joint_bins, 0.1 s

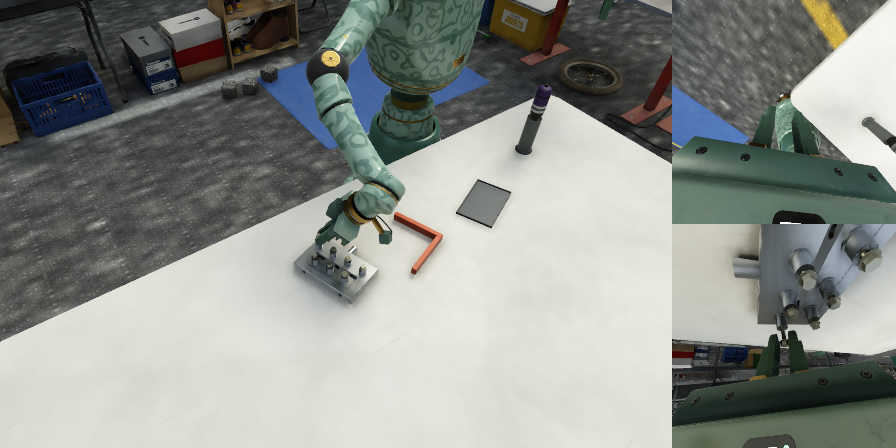R joints 28 73 -43 63 97 -113 -2, 250 -697 66, -53 -28 -80, 46 -89 0, 13. L joints 58 69 -39 119 138 -139 113, 400 361 267, 0 0 -100, 30 -95 -1, 24. Torso joints 333. Base. Camera 758 -1227 911, -45 51 -74, 75 66 0

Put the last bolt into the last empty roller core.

128 127 128 126 127 129 127 1 128 128 128 128 128 128 128 56 128 128 128 128
